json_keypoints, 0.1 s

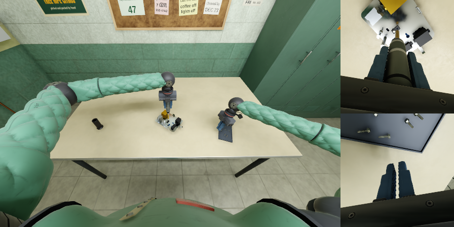R 613 -363 53, -20 27 -94, -96 -23 14, 6. L 710 6 181, 0 0 -100, 0 -100 0, 30. Base. Head -1 47. Camera 143 -5 734, 67 -1 -74, -1 -100 0
{"right": {"points": [637.1, -394.8, 165.7, 626.1, -359.6, 50.8, 600.6, -365.6, 54.4]}, "left": {"points": [710.7, 6.2, 301.4, 710.5, -18.9, 181.4, 710.4, 30.8, 181.3]}, "base": [0.0, 0.0, 0.000], "head": [-0.011, 0.825]}

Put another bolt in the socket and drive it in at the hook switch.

{"right": {"points": [610.4, -404.4, 166.7, 607.5, -378.2, 48.8, 582.9, -391.9, 49.8]}, "left": {"points": [711.0, 6.0, 302.2, 710.6, -4.2, 182.2, 710.5, 16.1, 182.2]}}
